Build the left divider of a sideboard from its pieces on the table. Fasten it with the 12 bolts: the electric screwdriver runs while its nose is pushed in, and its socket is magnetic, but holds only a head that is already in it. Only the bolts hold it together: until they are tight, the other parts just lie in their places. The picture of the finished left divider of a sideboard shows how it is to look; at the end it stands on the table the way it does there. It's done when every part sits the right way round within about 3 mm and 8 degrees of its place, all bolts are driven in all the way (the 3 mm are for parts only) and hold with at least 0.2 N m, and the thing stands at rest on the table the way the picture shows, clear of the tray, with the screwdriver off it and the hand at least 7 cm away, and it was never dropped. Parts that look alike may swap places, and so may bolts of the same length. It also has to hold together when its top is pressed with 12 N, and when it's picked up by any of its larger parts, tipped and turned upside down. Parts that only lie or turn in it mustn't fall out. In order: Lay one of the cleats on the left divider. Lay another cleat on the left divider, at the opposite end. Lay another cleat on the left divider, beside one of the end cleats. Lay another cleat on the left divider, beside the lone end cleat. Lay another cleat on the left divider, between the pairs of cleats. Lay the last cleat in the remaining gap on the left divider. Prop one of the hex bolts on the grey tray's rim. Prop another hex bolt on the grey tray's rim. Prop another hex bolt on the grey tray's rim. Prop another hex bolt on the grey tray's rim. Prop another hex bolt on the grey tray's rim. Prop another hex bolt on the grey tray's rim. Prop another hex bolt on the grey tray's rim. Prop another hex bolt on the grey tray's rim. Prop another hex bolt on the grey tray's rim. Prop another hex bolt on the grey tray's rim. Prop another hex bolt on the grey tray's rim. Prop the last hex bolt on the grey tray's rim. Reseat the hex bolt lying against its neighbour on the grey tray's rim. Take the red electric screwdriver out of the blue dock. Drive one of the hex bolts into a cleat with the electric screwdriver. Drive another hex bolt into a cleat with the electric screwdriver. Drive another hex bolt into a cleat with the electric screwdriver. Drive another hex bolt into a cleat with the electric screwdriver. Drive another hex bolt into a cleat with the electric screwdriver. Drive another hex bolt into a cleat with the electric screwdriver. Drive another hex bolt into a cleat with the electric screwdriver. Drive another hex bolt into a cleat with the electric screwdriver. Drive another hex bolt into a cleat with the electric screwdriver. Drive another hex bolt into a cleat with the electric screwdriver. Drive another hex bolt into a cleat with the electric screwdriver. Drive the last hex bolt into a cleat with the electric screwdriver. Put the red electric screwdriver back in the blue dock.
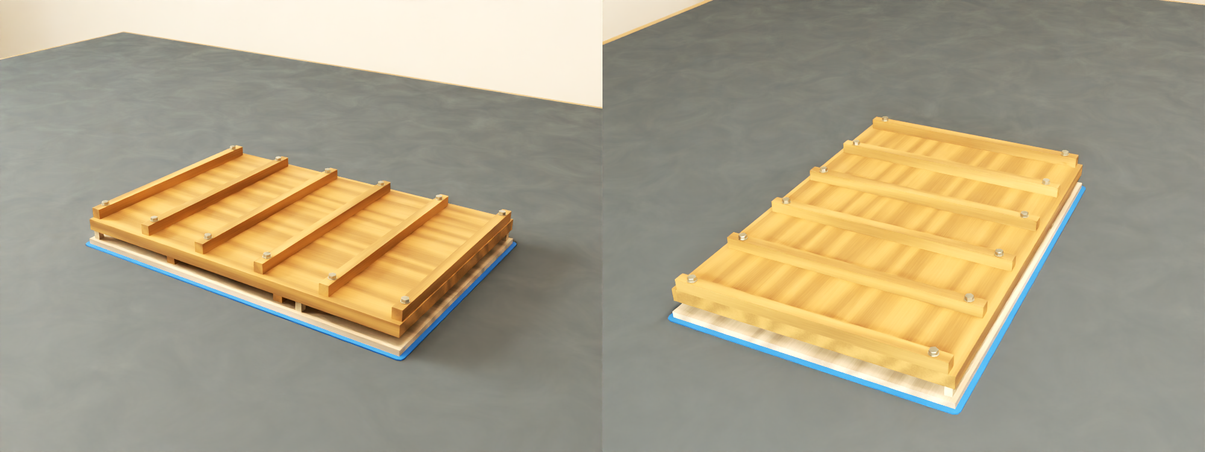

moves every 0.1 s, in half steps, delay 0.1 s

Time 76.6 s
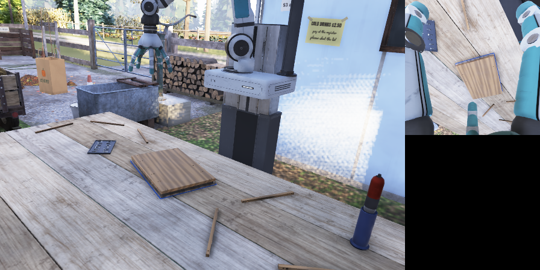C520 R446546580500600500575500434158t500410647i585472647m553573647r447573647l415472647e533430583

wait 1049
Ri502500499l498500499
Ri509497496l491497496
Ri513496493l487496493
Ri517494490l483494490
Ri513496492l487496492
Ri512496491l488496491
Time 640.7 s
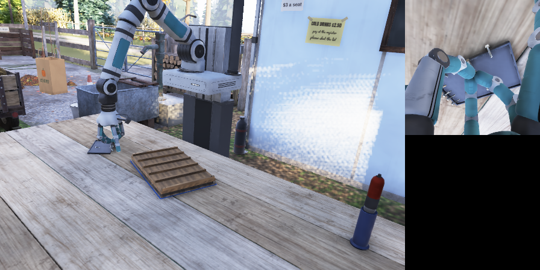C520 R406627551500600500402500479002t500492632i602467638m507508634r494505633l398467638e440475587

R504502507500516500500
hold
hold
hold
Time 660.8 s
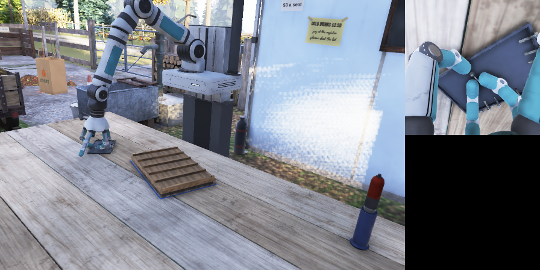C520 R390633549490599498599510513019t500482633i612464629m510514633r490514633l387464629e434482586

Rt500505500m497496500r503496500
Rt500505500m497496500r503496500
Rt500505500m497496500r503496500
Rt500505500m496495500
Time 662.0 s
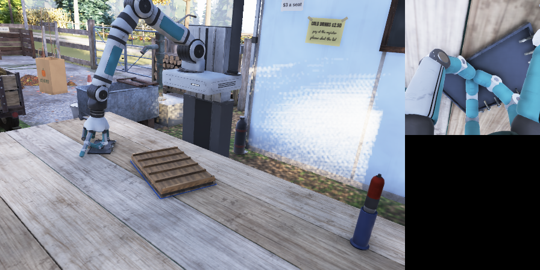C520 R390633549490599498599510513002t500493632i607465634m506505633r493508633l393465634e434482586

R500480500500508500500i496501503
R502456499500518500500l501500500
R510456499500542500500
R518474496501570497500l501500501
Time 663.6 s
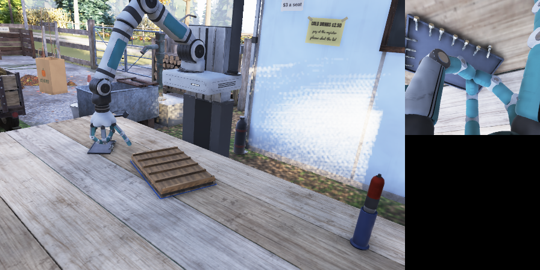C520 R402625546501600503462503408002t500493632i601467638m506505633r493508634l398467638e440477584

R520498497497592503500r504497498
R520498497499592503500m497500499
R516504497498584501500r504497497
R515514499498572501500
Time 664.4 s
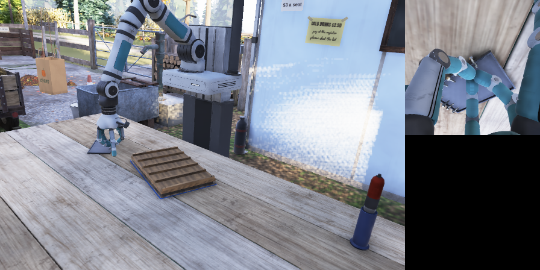C520 R408627544500600500400500490002t500493632i601467638m506506634r493508634l398467638e442476583

Rt500501500m497500498
R499498503
hold
hold
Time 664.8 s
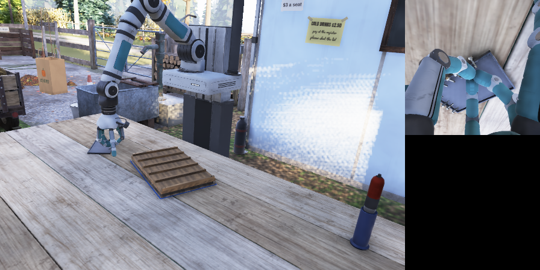C520 R408627544500600500400500491002t500493632i601467638m506506634r493508634l398467638e442477583

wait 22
R501500497
R507508483
R511514475
R511516482
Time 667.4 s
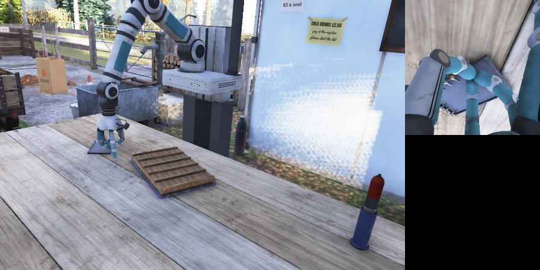C520 R409629541500600500400500490002t500493632i601467638m506506634r493508634l398467638e442478582

R506512492
R502508499
R501506502
R501504502
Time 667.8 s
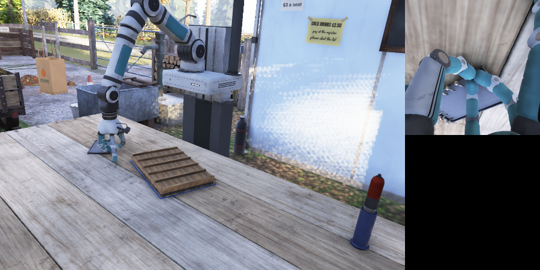C520 R410632539500600500400500490002t500493632i601467638m506506634r493508634l398467638e442480579

R501504502
hold
hold
hold
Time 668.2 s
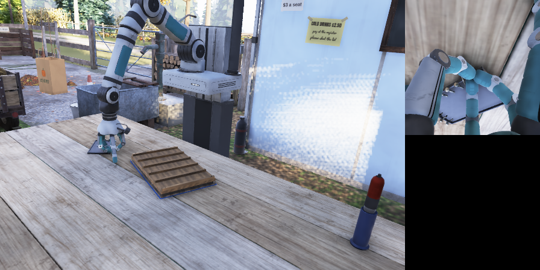C520 R410632539499600500400499490001t500493632i601467638m506506633r493508634l398467638e442481579

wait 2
Rm497500499r503499498
Rt500500499m499500500r501499500
Rt500499500m500501500r500501500
Rm501501500
Rt500499500r499501500
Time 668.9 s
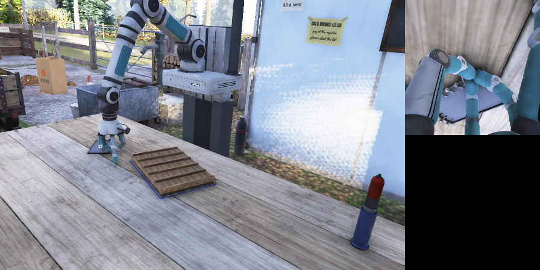C520 R410632539499600500400499490002t500493632i601467638m506506633r493508633l398467638e442481579

Rt500498500m501502500r499502500
Rt500496500m502504500r497504500
Rt500493500i504499497m505508500r495507500l496499497
Rt500493500i507498494m505510500r495508500l493498494
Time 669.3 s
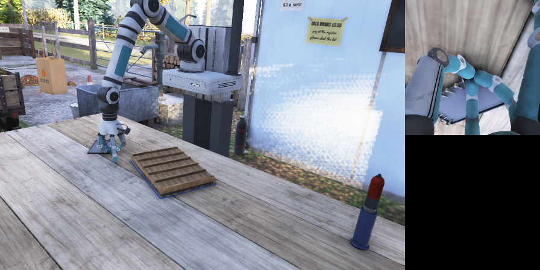C520 R410632539500600500400500490004t500491632i601467638m507506632r493509633l398467638e442481579

Ri509497493m503507500r496507500l491497493
Ri508498494m500503501l493498494
Rr501499500l495498496
Ri502499498r502497500
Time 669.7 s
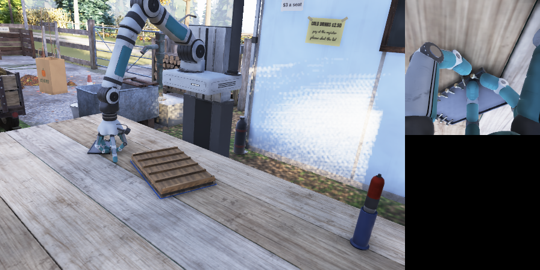C520 R410633539500600500400500490021t500484632i609465633m511515632r488517632l391464632e442481579

Rl497499497
hold
Ri502499498m500499500
Rm500499501
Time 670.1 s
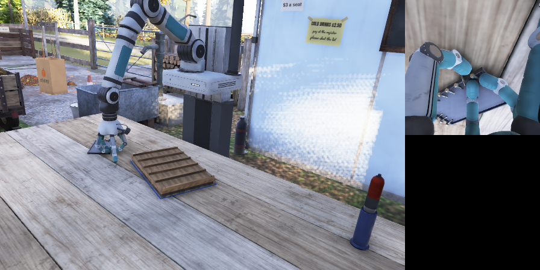C520 R410632539500600500400500490019t500484632i610464631m510515632r489514632l388464630e442481579

hold
Ri501500499
hold
hold
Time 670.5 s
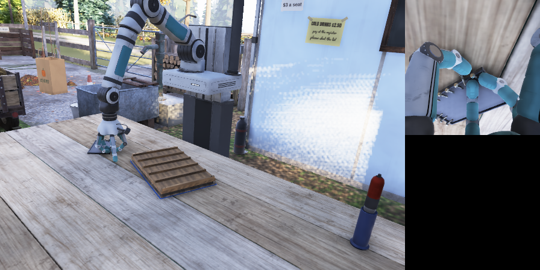C520 R410632539500600500400500490018t500484632i613463629m510514633r490514632l389464631e442481579

Ri502500498
hold
hold
hold
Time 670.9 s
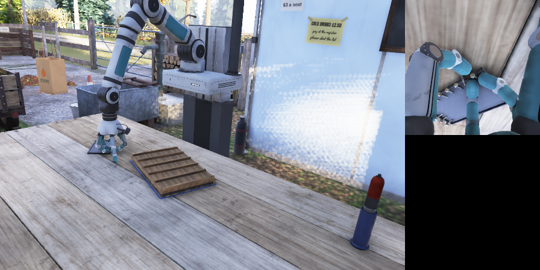C520 R410632539500600500400500490018t500483632i611464631m510513633r490514632l389464631e442481579

hold
Ri503499497
Rm501501500
hold
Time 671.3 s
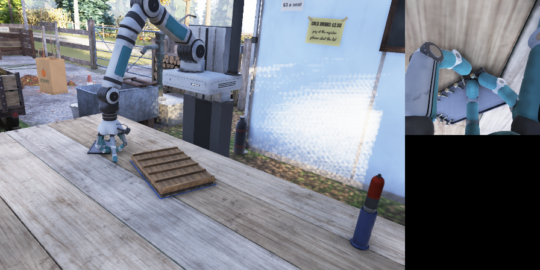C520 R410632539500600500400500490018t500483632i611464631m510513633r490514632l389464631e442481579

Ri502499498
hold
hold
hold
hold
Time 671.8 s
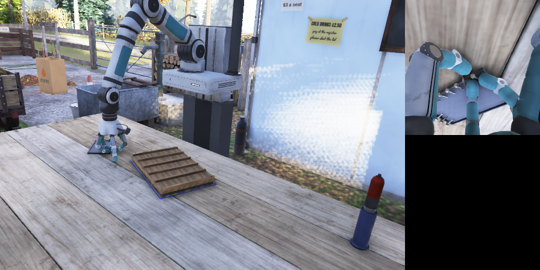C520 R410632539500600500400500490018t500483632i613463629m510514632r490514632l389464631e442481579

hold
Ri499500500
Rm501500501
hold
Ri503499497
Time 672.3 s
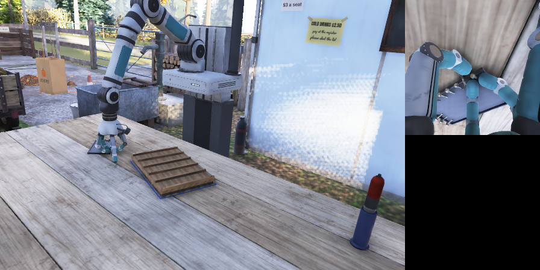C520 R410632539500600500400500490018t500483632i610464632m510514632r490514632l389464631e442481579

Ri504499496
Ri504499496
Ri504499496
hold
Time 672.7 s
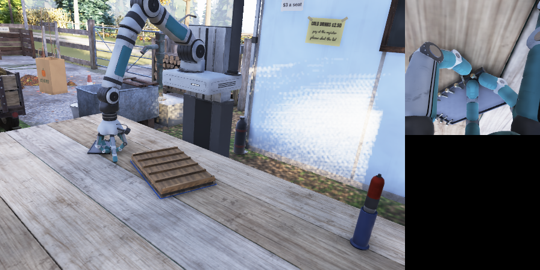C520 R410632539500600500400500490018t500483632i610464632m510514632r490514632l389464631e442481579

Ri504499496
hold
hold
hold
hold
